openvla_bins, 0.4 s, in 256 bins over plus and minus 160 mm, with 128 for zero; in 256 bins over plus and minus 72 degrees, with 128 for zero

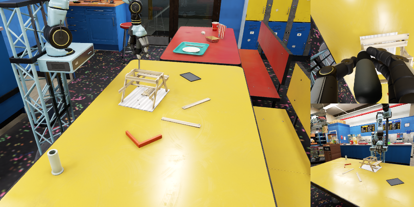R -114 -334 1558, 1 87 49, 84 26 -47, 25, tips 0 -21 175, 30 18 177, 0 26 178, -30 95 176. Base. Camera 729, -1 -87 -49

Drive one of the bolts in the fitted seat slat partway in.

130 128 132 128 129 126 16 128 128 128 128 128 128 128 127 128 128 128 128 128 128 128
